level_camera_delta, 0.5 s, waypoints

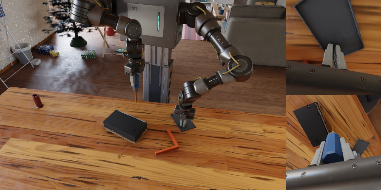R -48 617 893, 0 100 0, 61 0 80, 34. L 220 872 824, 0 100 0, 94 0 -35, 6. Base. Camera 892, -1 62 78, 100 2 0

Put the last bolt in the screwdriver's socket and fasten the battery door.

R500499500500500500466 L511500504500556500498 B500500500
